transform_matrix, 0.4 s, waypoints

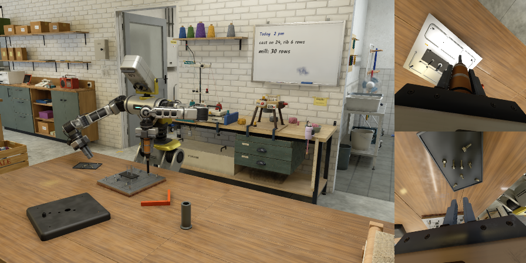R 423 -125 77, -25 48 -84, -93 -35 7, 14. L 370 283 171, 0 0 -100, -36 93 0, 36. Base. Camera 1592 1381 666, -82 -52 -24, -54 84 0
right matrix: 0.262 -0.933 -0.246 0.423 -0.801 -0.353 0.485 -0.125 -0.539 0.070 -0.839 0.077; gripper: 0.014
left matrix: -0.933 -0.360 -0.003 0.370 -0.360 0.933 0.002 0.283 0.002 0.003 -1.000 0.171; gripper: 0.036
base: 0.000 0.000 0.000

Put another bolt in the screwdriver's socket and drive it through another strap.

right matrix: 0.534 -0.817 -0.217 0.419 -0.709 -0.572 0.412 -0.137 -0.461 -0.066 -0.885 0.075
left matrix: -0.933 -0.360 -0.002 0.370 -0.360 0.933 0.001 0.283 0.002 0.002 -1.000 0.172; gripper: 0.000
